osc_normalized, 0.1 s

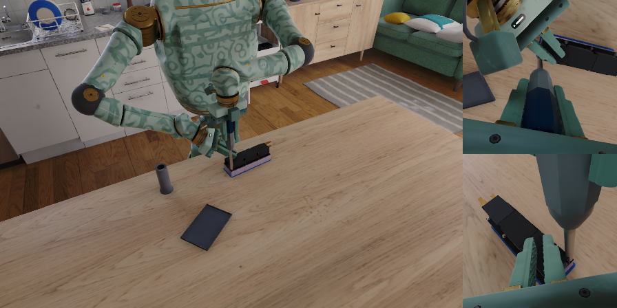R 368 -78 839, 42 71 -57, 86 -51 0, 10. L 396 -97 947, 0 0 -100, -7 100 0, 29. Base. Camera 1135 -427 1517, -71 32 -63, 45 89 -5

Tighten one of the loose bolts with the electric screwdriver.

[0.000, 0.000, 0.000, 0.000, 0.000, 0.000, 0.82, -0.003, 0.001, 0.000, 0.000, 0.000, 0.000, 1.00, 0.000, 0.000, 0.000]
